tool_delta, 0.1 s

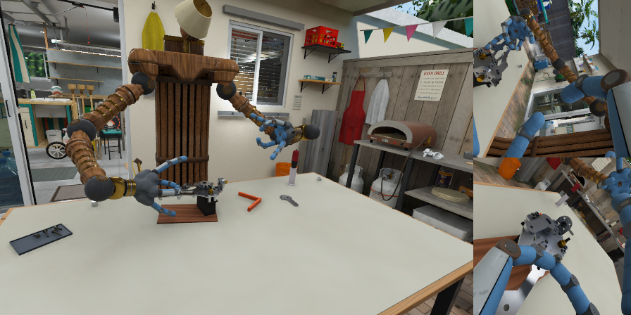R -208 386 869, 71 21 67, 69 0 -73, 0, tips 0 -8 163, 116 0 177, 0 9 163, -116 0 177. L 114 187 1064, -96 6 -29, 10 -86 -50, 39, tips 0 30 163, 146 0 158, 0 -29 163, -144 0 159. Base. Camera 540, 2 27 96, 100 -7 0

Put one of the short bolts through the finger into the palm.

R498500510500500501500t500508493i501500500m500484486r500500500 L500500500500500500501t500500500i500500500m500500500r498500498 B500500500
